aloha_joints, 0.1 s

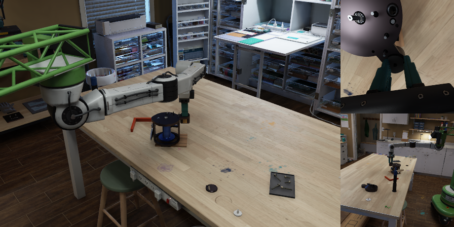R joints 30 87 -96 42 -88 84 -104, 986 -58 142, 1 -1 -100, 89 45 0, 28. Torso joints 380. Base. Camera -349 -825 896, 76 48 -44, 53 -85 -2
[0.521, 1.524, -1.674, 0.736, -1.535, 1.461, -1.821, 0.30, 0.380, 0.000, 0.000, 0.000]

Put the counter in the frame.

[0.517, 1.523, -1.674, 0.723, -1.533, 1.469, -1.829, 0.45, 0.380, 0.000, 0.000, 0.000]
